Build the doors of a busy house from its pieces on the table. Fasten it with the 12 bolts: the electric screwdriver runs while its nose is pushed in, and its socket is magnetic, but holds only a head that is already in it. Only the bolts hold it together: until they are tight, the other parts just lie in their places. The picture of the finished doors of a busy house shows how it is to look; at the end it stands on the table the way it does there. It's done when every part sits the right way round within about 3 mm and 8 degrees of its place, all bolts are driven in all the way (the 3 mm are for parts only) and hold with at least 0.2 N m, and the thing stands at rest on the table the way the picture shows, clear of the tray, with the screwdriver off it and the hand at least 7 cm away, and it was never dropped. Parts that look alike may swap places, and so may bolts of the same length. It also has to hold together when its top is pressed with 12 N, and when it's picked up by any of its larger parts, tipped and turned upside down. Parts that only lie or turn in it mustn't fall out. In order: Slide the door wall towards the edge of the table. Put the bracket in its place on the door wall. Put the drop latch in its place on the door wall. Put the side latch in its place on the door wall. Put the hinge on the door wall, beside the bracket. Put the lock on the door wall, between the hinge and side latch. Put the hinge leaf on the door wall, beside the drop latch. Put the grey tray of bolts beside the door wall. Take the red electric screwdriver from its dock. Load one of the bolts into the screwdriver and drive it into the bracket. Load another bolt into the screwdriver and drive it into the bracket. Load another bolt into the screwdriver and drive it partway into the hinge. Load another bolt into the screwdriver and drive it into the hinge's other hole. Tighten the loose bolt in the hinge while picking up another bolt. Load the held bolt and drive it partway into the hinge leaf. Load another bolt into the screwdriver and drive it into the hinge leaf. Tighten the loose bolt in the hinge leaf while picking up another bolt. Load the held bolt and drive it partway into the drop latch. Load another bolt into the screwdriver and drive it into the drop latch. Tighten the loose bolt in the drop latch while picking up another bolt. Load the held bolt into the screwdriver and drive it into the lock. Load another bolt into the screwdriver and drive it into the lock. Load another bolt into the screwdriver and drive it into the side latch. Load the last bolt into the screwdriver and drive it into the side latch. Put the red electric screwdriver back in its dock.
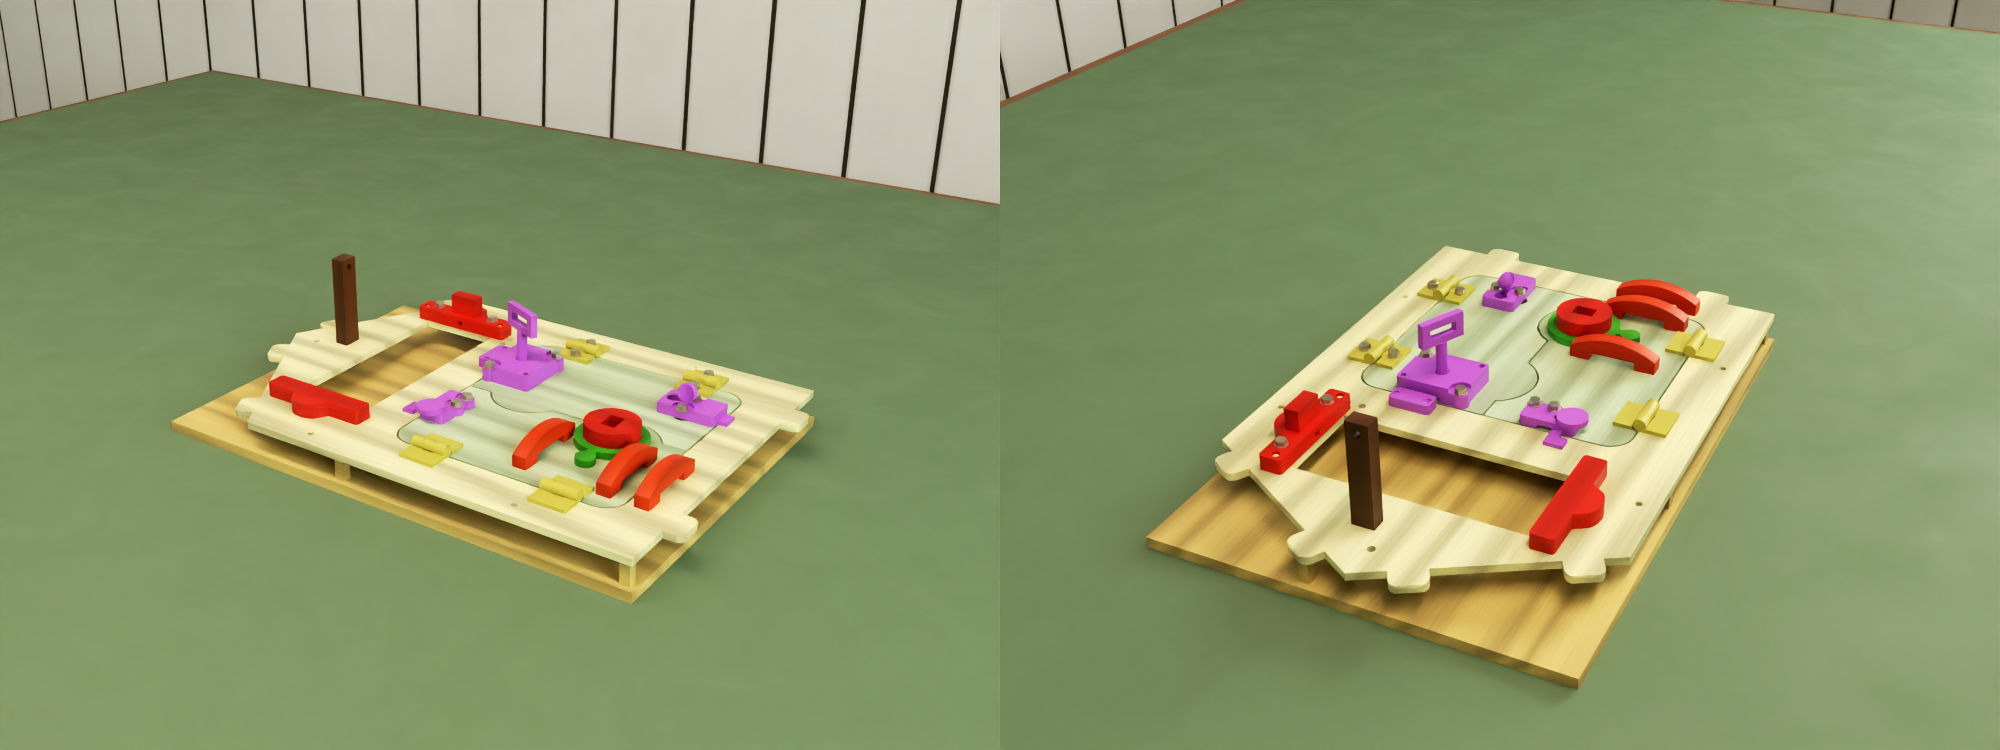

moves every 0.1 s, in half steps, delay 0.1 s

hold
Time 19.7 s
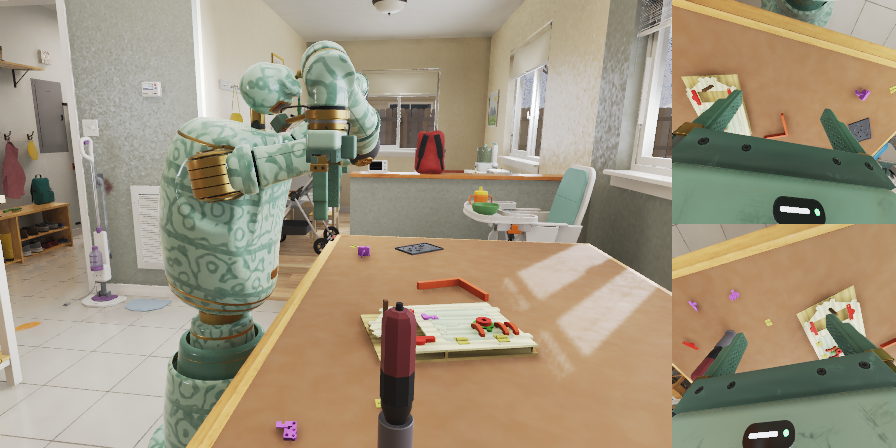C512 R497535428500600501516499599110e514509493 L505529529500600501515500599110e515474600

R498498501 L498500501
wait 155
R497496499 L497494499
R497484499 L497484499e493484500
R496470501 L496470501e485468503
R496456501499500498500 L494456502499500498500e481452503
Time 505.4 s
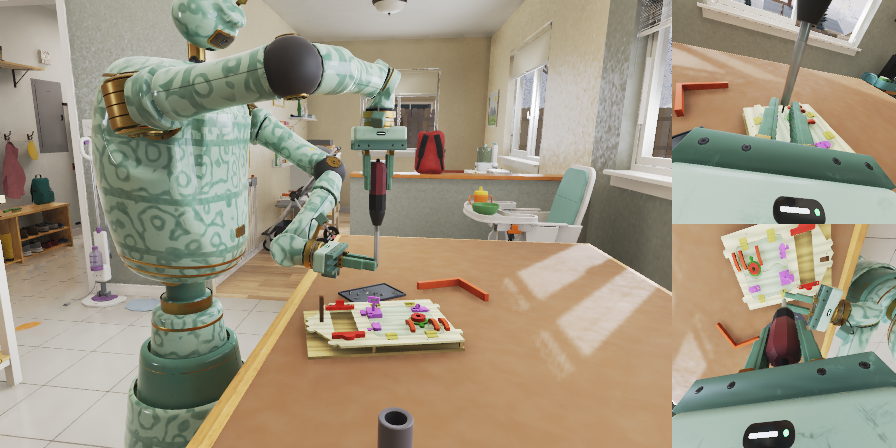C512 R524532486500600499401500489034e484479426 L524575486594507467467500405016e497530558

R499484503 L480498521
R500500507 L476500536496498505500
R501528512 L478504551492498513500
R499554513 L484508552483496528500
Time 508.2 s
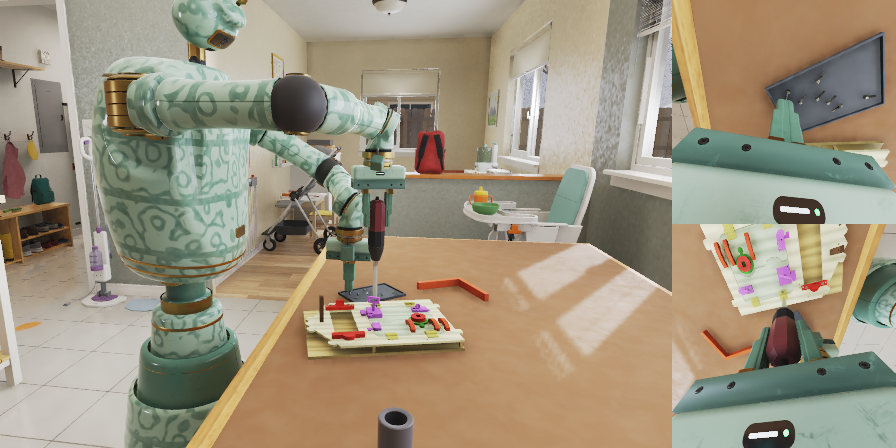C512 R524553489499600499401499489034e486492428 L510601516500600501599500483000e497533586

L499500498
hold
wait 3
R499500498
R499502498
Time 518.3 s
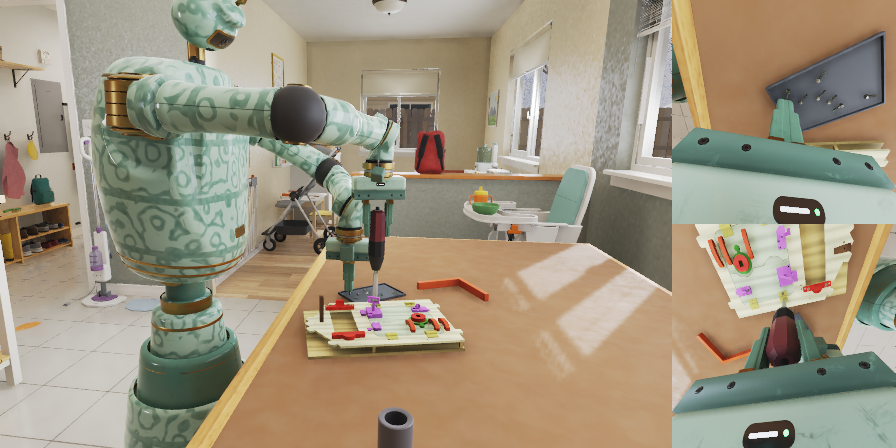C512 R525559489499600500401499489034e486496428 L510601516500600501599500483000e497533586

hold
L501500504
L500500507500498500500
L501500509
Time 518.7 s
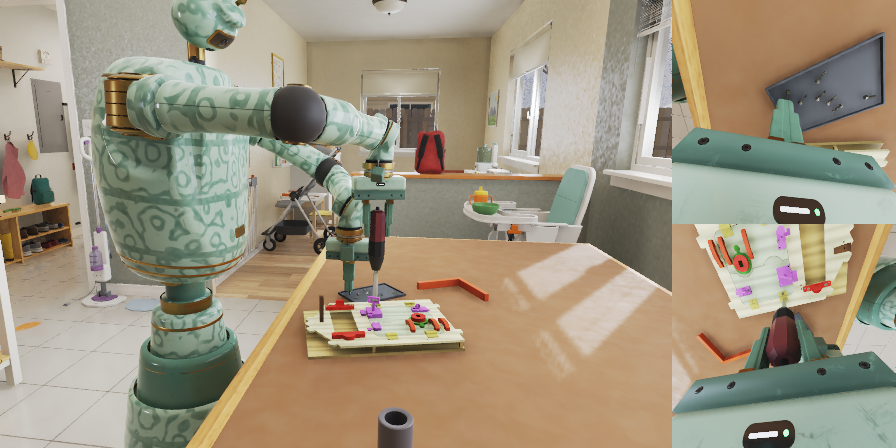C512 R525559489499600500401499489034e486496428 L510601517500600501599500484000e497533587

L502498511500498500500
L503498512
L502500511500498500500
L500504507
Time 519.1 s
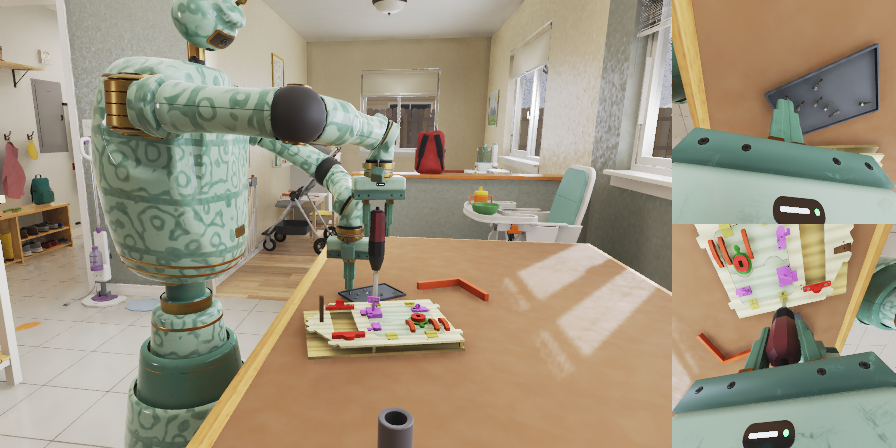C512 R525559489499600500401499489034e486496428 L511601519500600501599500485000e497532588

L499506506
L499508503
L500510500
L500508500
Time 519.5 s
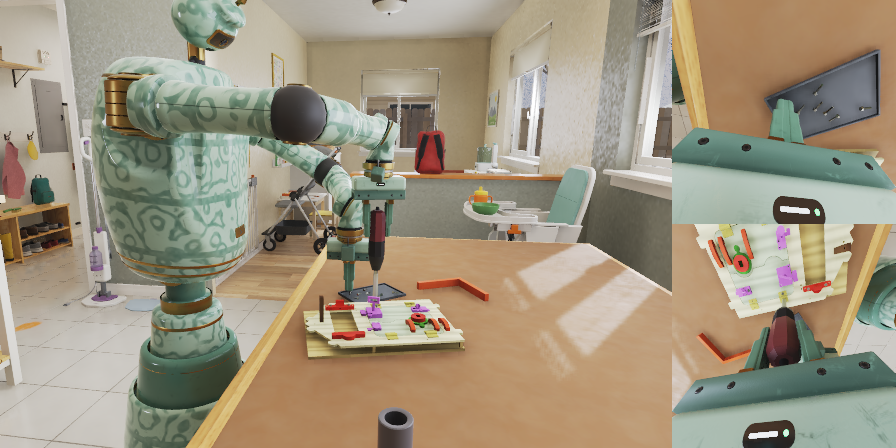C512 R525559489499600500401499489034e486496428 L510603520500600500599500485000e496533589

L500506500
hold
L500500500
hold
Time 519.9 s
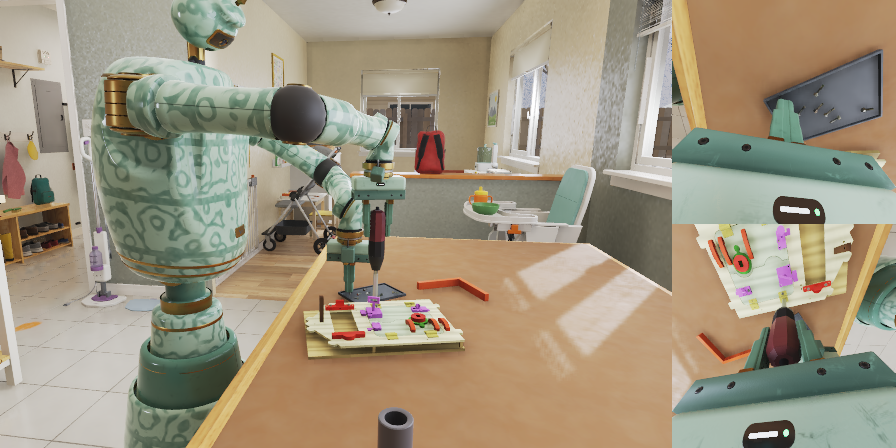C512 R525559489499600500401499489034e486496428 L510603520500600500599500485000e496533589

hold
hold
hold
hold
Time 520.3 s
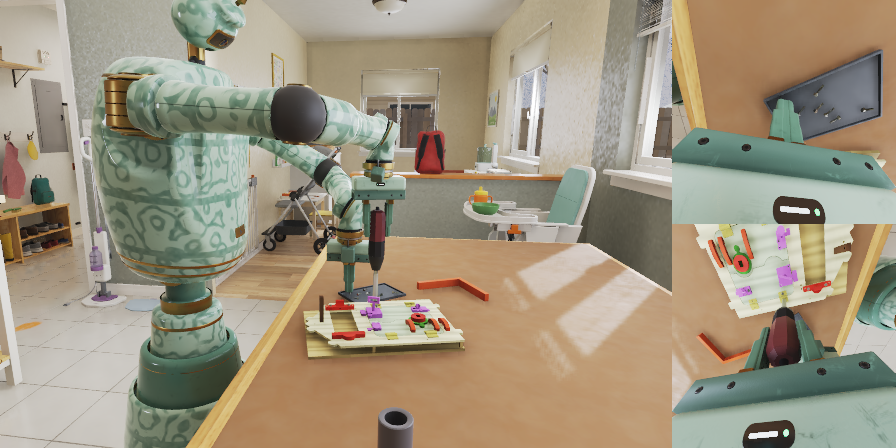C512 R525559489499600500401499489034e486496428 L510603520500600501599500485000e496533589

hold
L501500502
L502500506
L503500508
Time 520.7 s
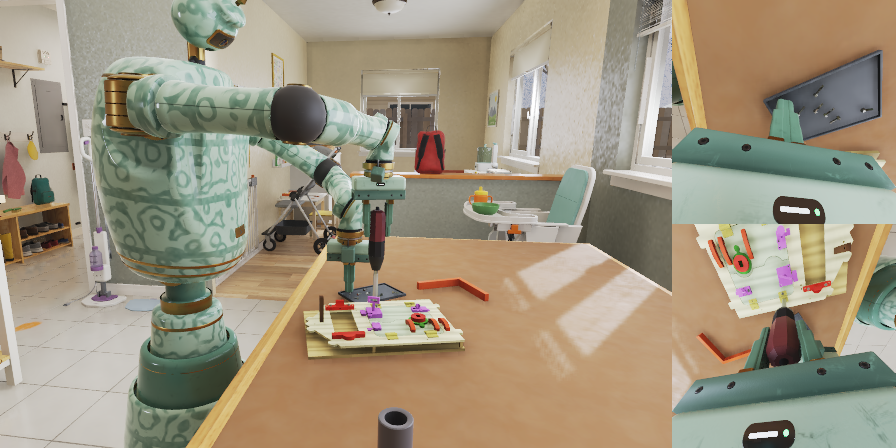C512 R525559489499600500401499489034e486496428 L511603520500600501599500485000e496533589

L504500509
L502500511
L501500509
hold
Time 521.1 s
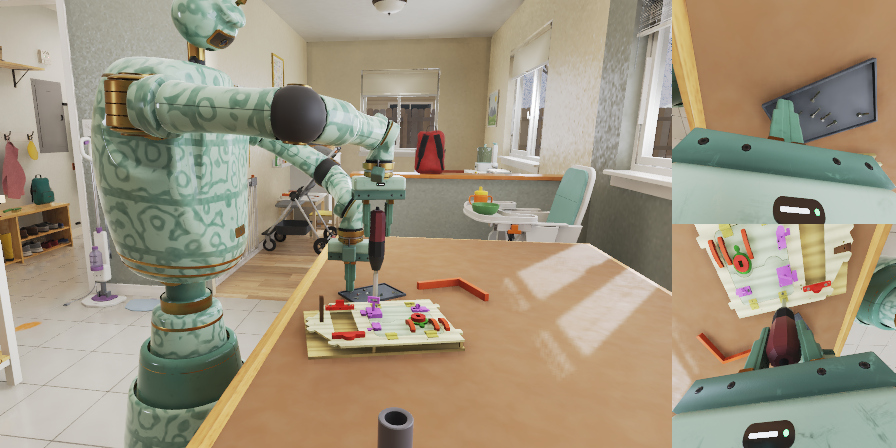C512 R525559489499600500401499489034e486496428 L511603523500600500599500485000e495533592

hold
L500496500
L499490498500500500514
L497486485500500500509
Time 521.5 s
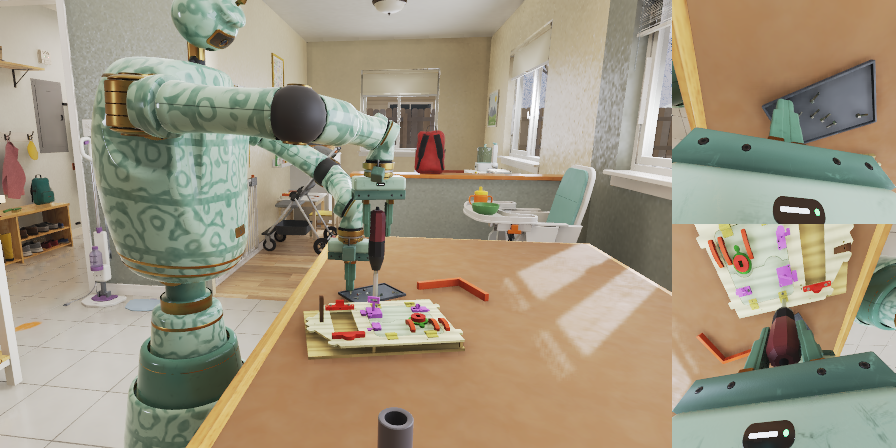C512 R525559489499600500401499489034e486496428 L511603523500600500599500485000e496533592

L497486471
L498492475
hold
L499500498
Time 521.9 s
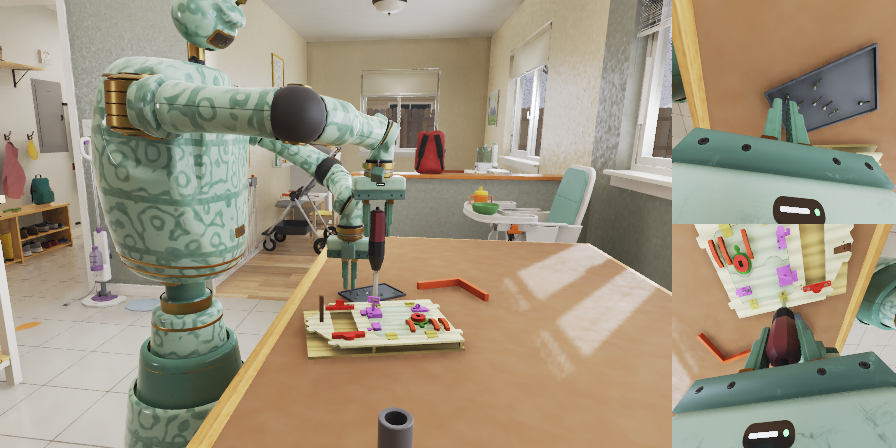C512 R525559489499600500401499489034e486496428 L511601518500600501599500485008e497532588

hold
hold
hold
hold
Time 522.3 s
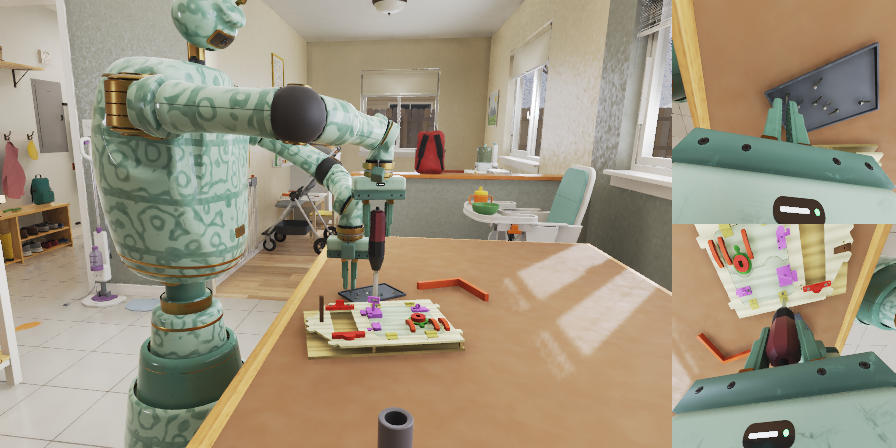C512 R525559489499600500401499489034e486496428 L510601518500600500599500485008e497532588

hold
hold
hold
hold
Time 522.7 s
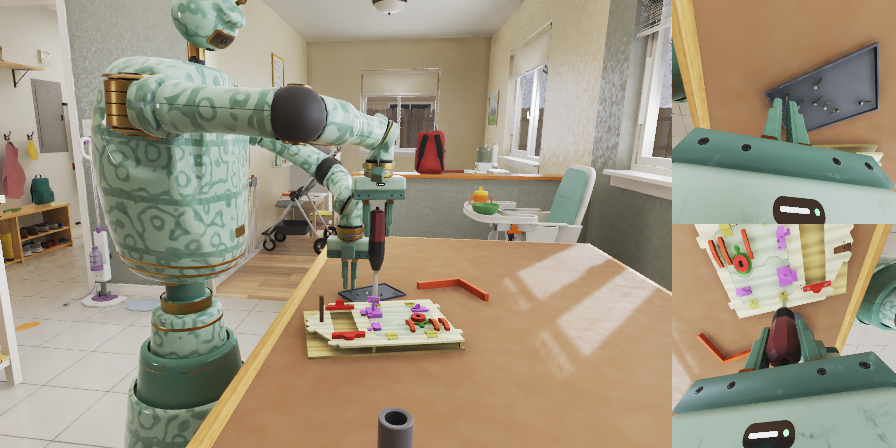C512 R525559489499600500401499489034e486496428 L510601518500600500599500485008e497532588

hold
hold
hold
hold
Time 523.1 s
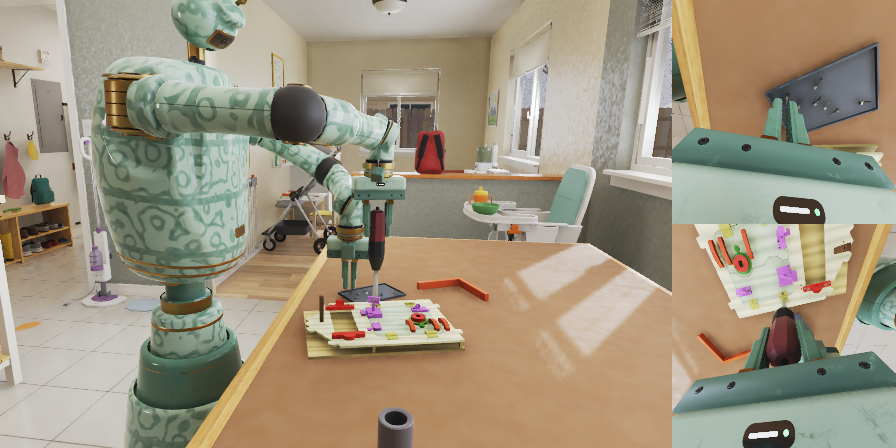C512 R525559489499600500401499489034e486496428 L510601518500600500599500485008e497532588

hold
hold
hold
hold
